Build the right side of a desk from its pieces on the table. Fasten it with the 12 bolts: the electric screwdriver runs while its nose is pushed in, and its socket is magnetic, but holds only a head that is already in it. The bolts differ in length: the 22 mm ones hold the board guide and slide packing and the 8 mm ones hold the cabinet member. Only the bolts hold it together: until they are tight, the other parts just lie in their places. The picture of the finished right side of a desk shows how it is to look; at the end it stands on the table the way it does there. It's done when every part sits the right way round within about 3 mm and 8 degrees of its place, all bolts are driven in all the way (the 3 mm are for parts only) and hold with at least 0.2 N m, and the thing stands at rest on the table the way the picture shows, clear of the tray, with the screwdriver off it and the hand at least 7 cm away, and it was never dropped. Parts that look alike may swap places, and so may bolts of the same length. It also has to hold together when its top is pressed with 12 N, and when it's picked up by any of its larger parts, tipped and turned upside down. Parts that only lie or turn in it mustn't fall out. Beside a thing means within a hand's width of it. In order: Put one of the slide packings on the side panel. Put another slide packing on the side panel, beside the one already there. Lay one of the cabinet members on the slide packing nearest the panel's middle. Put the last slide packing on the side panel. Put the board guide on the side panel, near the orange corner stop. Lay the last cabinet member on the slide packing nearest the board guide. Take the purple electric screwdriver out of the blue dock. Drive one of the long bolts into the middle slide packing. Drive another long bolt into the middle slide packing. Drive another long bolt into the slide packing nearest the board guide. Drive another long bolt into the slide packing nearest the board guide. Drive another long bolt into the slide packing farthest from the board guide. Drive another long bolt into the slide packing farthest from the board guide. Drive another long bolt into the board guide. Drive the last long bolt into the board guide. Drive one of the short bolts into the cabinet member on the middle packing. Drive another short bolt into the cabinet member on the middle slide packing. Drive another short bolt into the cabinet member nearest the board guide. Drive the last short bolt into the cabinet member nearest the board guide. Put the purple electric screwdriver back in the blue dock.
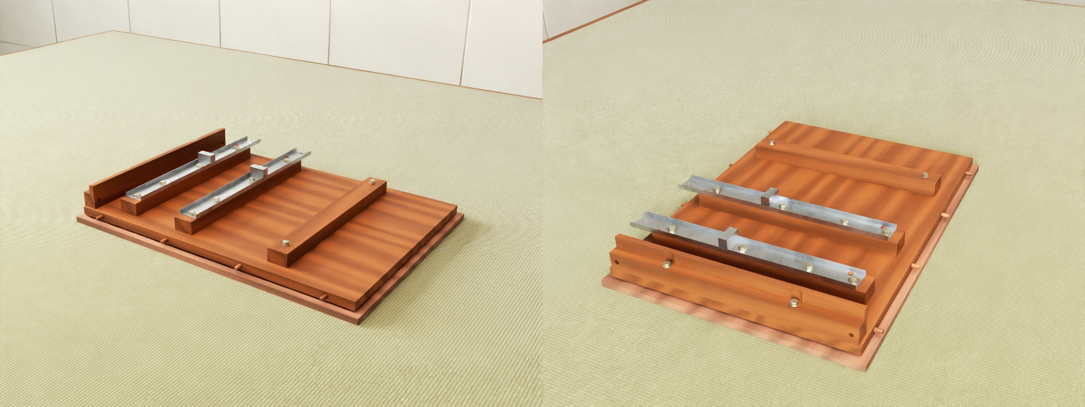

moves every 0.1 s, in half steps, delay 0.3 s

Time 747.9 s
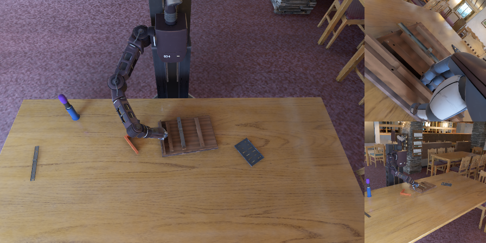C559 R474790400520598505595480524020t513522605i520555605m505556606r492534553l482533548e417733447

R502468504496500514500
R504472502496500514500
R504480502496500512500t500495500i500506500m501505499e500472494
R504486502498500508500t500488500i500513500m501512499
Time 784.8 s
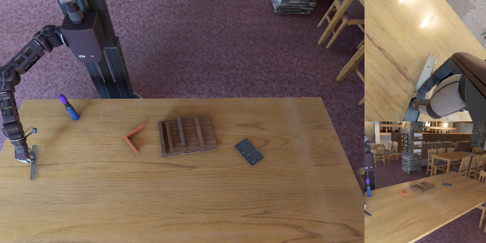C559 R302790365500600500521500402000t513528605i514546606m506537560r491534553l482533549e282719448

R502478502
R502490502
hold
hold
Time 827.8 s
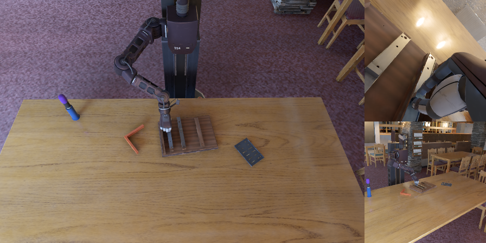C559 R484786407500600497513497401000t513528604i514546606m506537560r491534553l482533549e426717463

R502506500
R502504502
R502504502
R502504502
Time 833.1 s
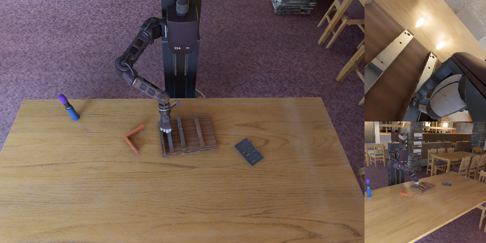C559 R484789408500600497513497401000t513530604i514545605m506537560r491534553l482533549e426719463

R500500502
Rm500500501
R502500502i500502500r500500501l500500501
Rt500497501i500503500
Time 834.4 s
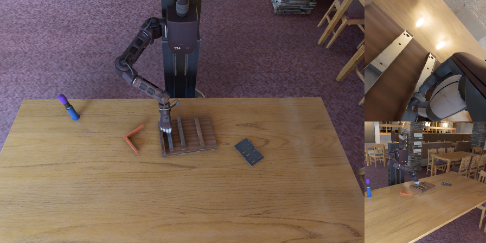C559 R484786408500600497513497401007t513525604i513552605m506537561r491534555l482533550e425717463

R502470502r500500501
R502476502500500500500
R502482502t500495500i499505500
R502488500
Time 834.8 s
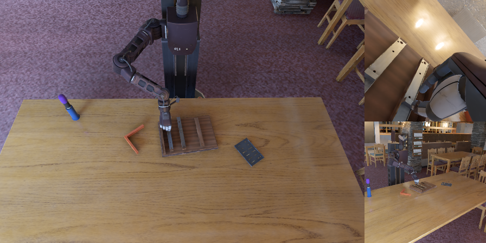C559 R484780408500600497513496401007t513526604i513553605m506537562r491534555l482533550e424713464

R502494500
hold
R502498502
hold
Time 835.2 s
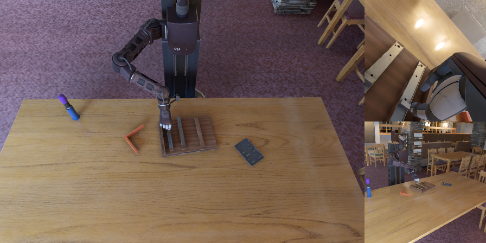C559 R484778408501600496513496401014t513521604i513557605m506537562r491534556l482533550e424712464

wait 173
B500499499
B498492494
B495480486
B492467477
B490457470
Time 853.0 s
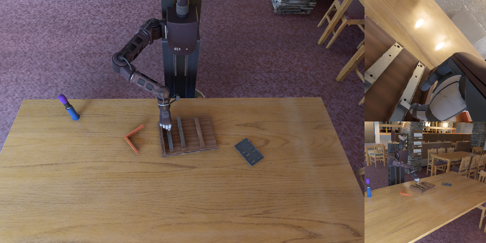C559 R483778408500600496513496401014t513521604i513557605m506537562r491534556l482533550e422712465

B488448464
B486443460
B485442460
B485442460
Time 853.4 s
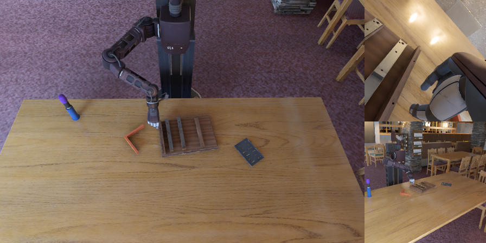C559 R458778413500600496506496400014t513521604i513558605m506537562r491534556l482533550e398712475

B487448463
B488454467
B491463474
B494474482
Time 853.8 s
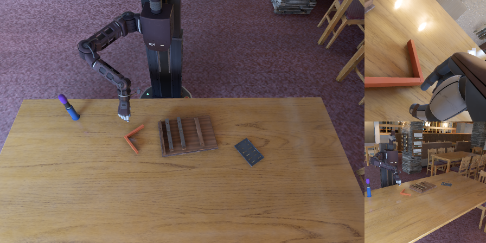C559 R417777425500600496494496400014t513521604i513558605m506537562r491534556l482533550e366712494

B497487491
hold
hold
hold
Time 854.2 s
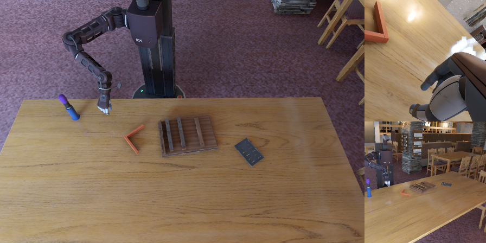C559 R394777434500600496487496401014t513521604i513558605m506537562r491534556l482533550e351712504

hold
hold
hold
hold
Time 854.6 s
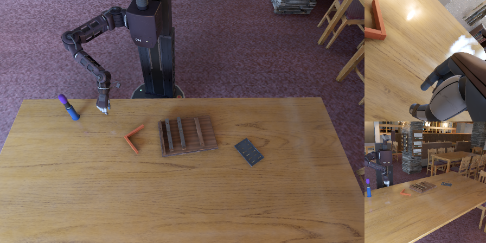C559 R395778434500600496487496401014t513521604i513558605m506537562r491534556l482533550e351712504

hold
hold
hold
hold
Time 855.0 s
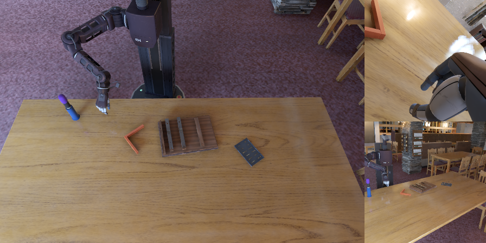C559 R394778434500600496487496401014t513521604i513558605m506537562r491534556l482533550e351712504

hold
Rt500498501i500503501m499500502
Rt500490502i501513502m499500514
Rt500479501i503522501m498514532
Rt500474498i506525498m499540538
Rt500479497i505518497m501550526
Ri504510498m502534509
Rm501518500
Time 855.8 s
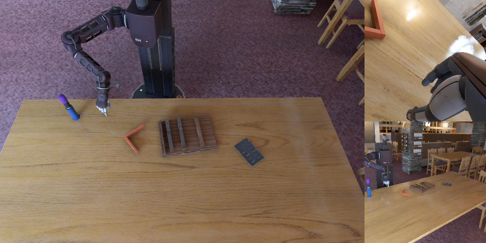C559 R394778434500600496487496401041t513506606i515575607m504543588r491534556l482533550e351712504

hold
hold
Rm500501500
hold
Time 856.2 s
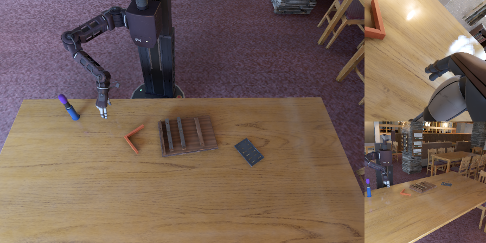C559 R394778434500600496487496401081t513490603i519589604m505588605r491534556l482533550e351712504

R502494502
R502484502
R502466502
R502446502
R502424502
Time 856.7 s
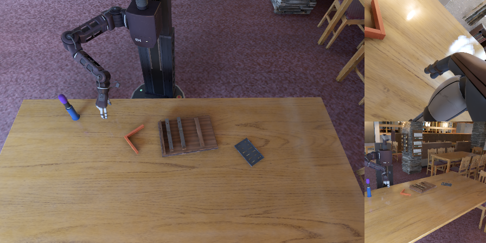C559 R394776434500600496487496401081t513489603i520588605m505590605r491534556l482533550e351711504

R502410502e496448510
R500402500
R496404502
R484416506t500503501i500498501m500499500
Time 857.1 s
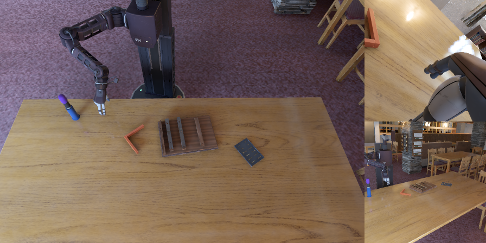C559 R394763434500600496487496401081t513489603i520588605m505590605r491534556l482533550e350704506

R466428511500498498500t500509503i500495502m500495501r500500498l500500499
R448444515502498496500t500519504i500491503m500490501l500500498
R432460519502498496500t501532502i499483503m500483500r500500497e463486553
R422476521502498496500t501528500m500485499l501500498
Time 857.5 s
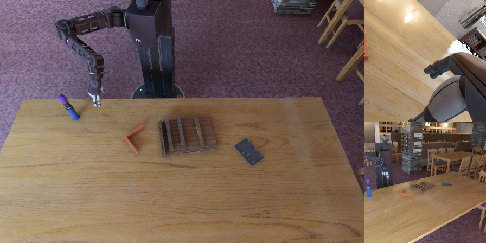C559 R391747435500600496487496401081t513493604i520586605m505588606r491534555l482533549e348696510

R416482523502496496500t501527496i499486499m500486498r500500498l501500498
R412484523500496496500t501515493i500488496m500488497r500500498
R408482525500496496500t499478498i501506497m500505500r500500502l500500503
R410484525502498496500t499472501r500500502l500500503
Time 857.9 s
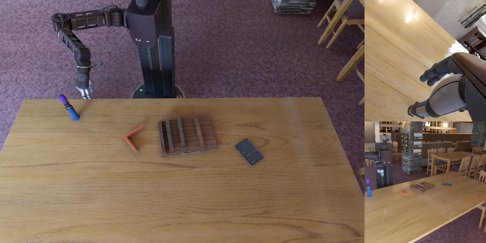C559 R376741439503600498489498401029t513527606i518568608m505569605r491534552l483533547e340695521

R412482525502498496500
R416482523502498496500r500500502l500500501e483506544
R416484523502496496500
R420484521502496496500
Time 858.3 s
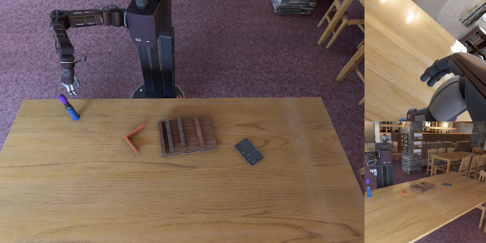C559 R358738443506600498491499400053t513508605i519573605m505573605r491534554l482533549e335698531

R430486519
R448490515500498498500
R468494510500500498500
R484496506
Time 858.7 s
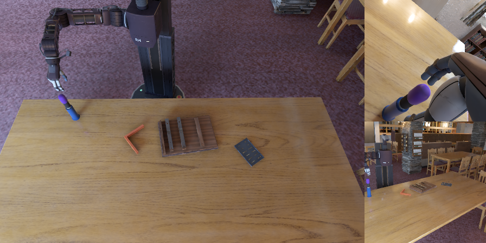C559 R342735448509600499493500400056t513505605i520573605m505574605r491534555l482533550e332700538

R494498502500500500500
hold
hold
hold
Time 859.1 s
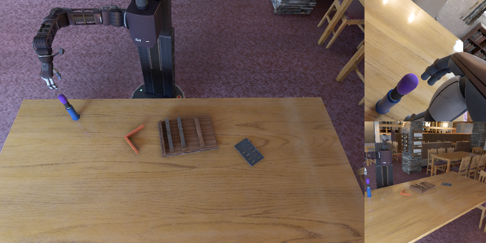C559 R337734449510599499494500400056t513505605i520573605m505574605r491534555l482533550e332700539

hold
hold
hold
hold
hold
R502498502
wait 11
R504500498
R504502490
R504508480
R503518466
R505526456
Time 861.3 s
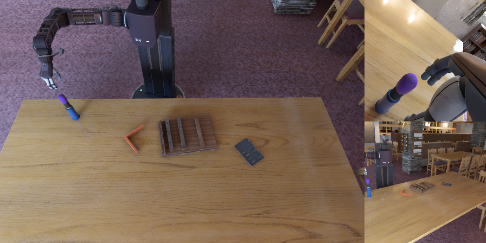C559 R337734448510599499494500400056t513505605i520573605m505574605r491534555l482533550e332700538

R505534452e515502456
R505540458
R506546474
R506550488
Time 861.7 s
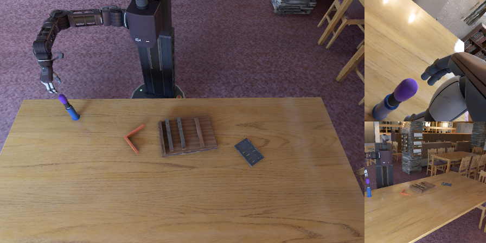C559 R338739440511599500494500400056t513505605i520573605m505574605r491534555l482533550e334701531

R508550498
R510548500
R510542500
R508534500
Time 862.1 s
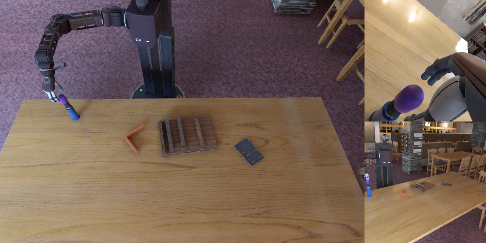C559 R338748436510599500494500400056t513505605i520573605m505574605r491534555l482533550e335704527

R506524500
R506516502
R506512502
hold
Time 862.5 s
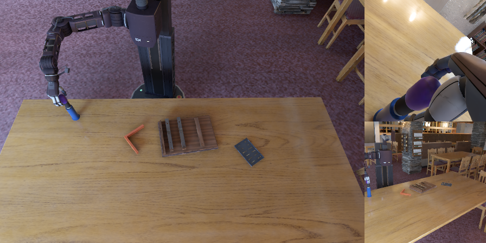C559 R340756436510599500494500400056t513505605i520573605m505574605r491534555l482533550e335707527

R502502502
hold
hold
hold
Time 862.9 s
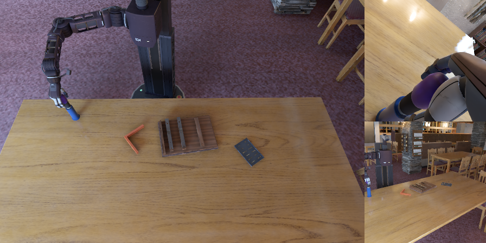C559 R340758436510599499494500400056t513505605i520573605m505574605r491534555l482533550e335707527

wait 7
R504500500
R504504500
R504506500
R504508502
R506508502
R506508502
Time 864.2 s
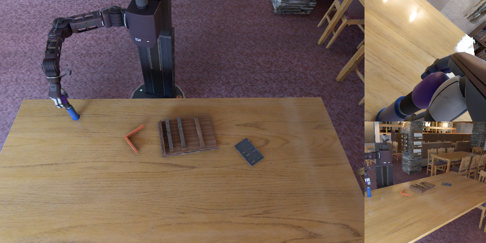C559 R340759436510599499494500400056t513505605i520573605m505574605r491534555l482533550e335708527

R504508500
R504508500
R504506500
R504504502r501500500
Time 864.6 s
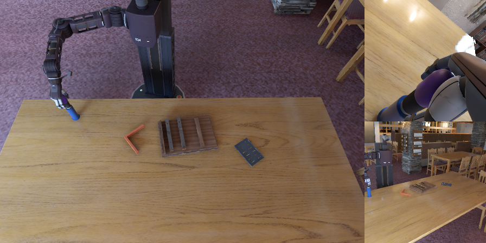C559 R341760436510599499494500400056t513505605i520573605m505574605r491534555l482533550e335709527

R502506502
R502508502
R502498500
hold
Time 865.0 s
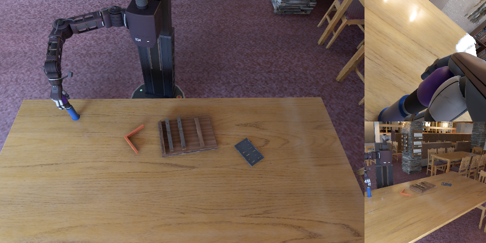C559 R341761436510599499494500400056t513505605i520573605m505574605r492534555l482533550e335709526

hold
Rr499500501
hold
hold
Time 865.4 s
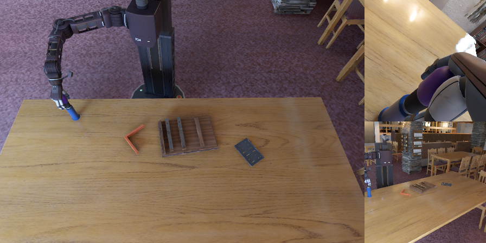C559 R341761436510599499494500400056t513505605i520573605m505574605r492533556l482533550e336709526

R502500502r500501500
Rt500505500i500495500m500495500
hold
Rt500505500m500495500
Rt500505500i500497500m500498500r500500499
Rt500510499i500494500m500496499r500500497l500500498
Rt501516498i500491500m500493499
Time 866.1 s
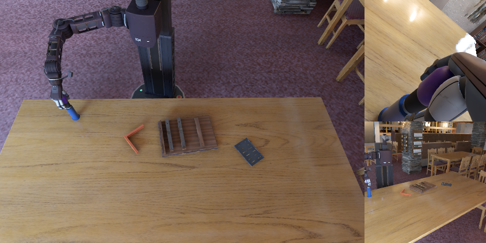C559 R341761436510599499494500400048t513509605i519569605m505570605r492534556l482533550e335709527

Rt501517497i500490499m500491499l500500498
Rt501514497i500491499m500491499r500500498l500500498
Rt499495501i500498500m500497501r500500503l500500502
Rt499499500i500502500m500502501r500500503
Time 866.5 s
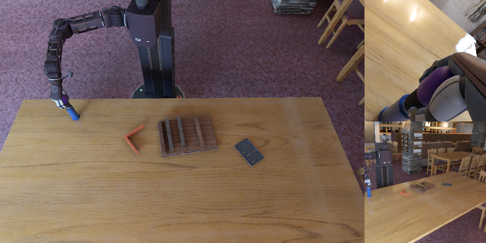C559 R341762436510599499494500400030t513520604i520561605m505563604r492534553l482533548e335709527

Rt500508499i500499500m500499500r500500501l500500501
Rt501516496i499495499m500495498r500500498l500500498
Rt501516496i499494499m500494498
Rt501516496i500493499m500494499r500500498l501500498
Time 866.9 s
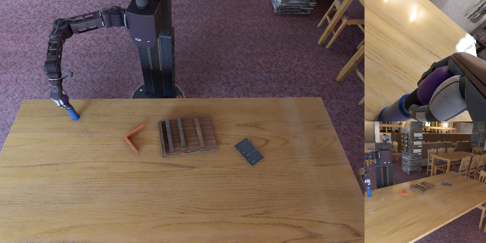C559 R341761436510599499494500400027t513519604i520558605m505560605r492534555l482533549e335709527

Rr500500498l501501498
Rt501517495m500494498r500500498
Rr500500498l500500498
Rr500500498l500500498
Rr500500498
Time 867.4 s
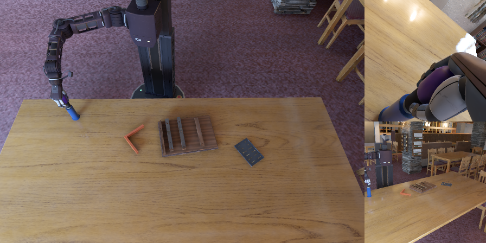C559 R341761436510599500494500400022t513521604i520555605m505557604r492534551l483534545e335709527

Rr500501498
Rr500501498l500501499
hold
Rr500501499
hold
Rr500501499
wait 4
R502496500
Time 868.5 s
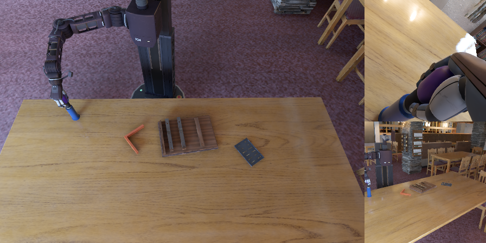C559 R341761436510599500494500400022t513522604i520555605m505558604r492536547l482535543e335709527

R502492500
R502480500i498494498
R504468500
R504454500
R504446502
R502436502
R502430502
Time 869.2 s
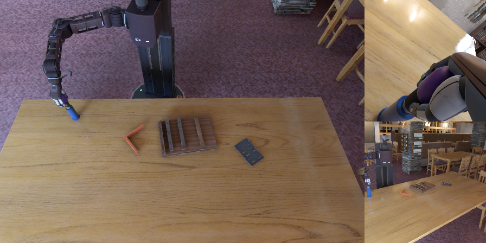C559 R341758436510599500494500400022t513522604i519556605m505558604r492536547l482535543e335707527

R502426502
R502424502
R502430502e506468496
R502434502
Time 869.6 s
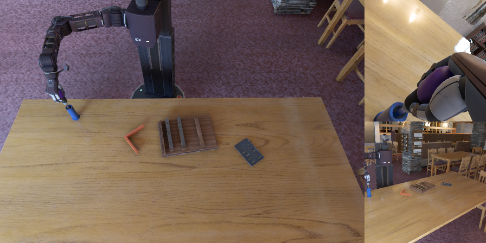C559 R341746436510599499494500400022t513522604i519556605m505558604r492536547l482535543e336703527

R504452502
R504468502
R502482502
hold
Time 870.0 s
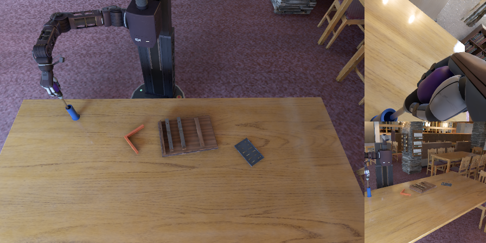C559 R341733436510599499494500400022t513522604i519556605m505558604r492536547l482535543e337698527

hold
hold
hold
hold
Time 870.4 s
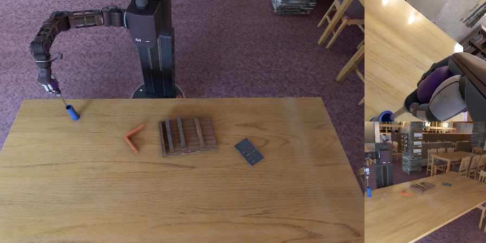C559 R341731436510599499494500400022t513522604i519556605m505558604r492536547l482535543e337697526

Ri500493498
hold
hold
hold
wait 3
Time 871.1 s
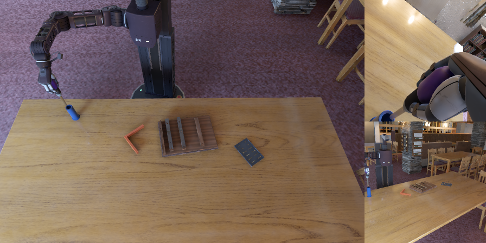C559 R341731436510599499494500400022t513522604i520555605m505558604r492536547l482535543e337697526

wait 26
Rt502516496
Ri498493498
hold
Rt501516495
hold
hold
hold
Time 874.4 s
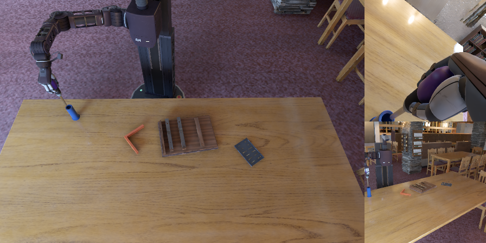C559 R341731436510599499494500400022t514522604i519556605m505558604r492536547l482535543e337697526

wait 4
R504492502
R504482502e500486498
R504468502e500470498
R502454502e500456498
R502444502e500444498
R502434502e500436498
R504426502e500428498
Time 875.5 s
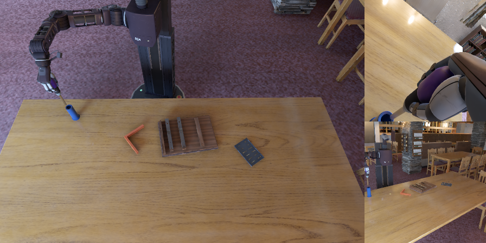C559 R341727436510599500494500400022t514522604i519556605m505558604r492536547l482535543e337692526

R504422502m500494499e498426498
R504422502e496424498
R502426502t500516495m500494498e494428498
R502432502e492434498
